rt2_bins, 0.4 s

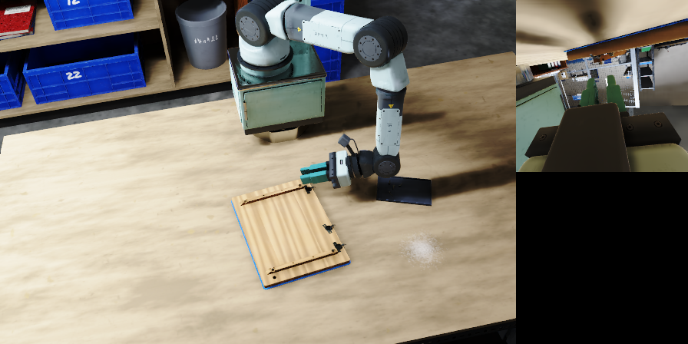R 310 13 61, -25 -93 -28, 96 -26 1, 18. Camera 1352 -247 1173, -70 9 -71, 18 98 -6

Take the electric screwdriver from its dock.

0 112 170 172 175 116 127 97
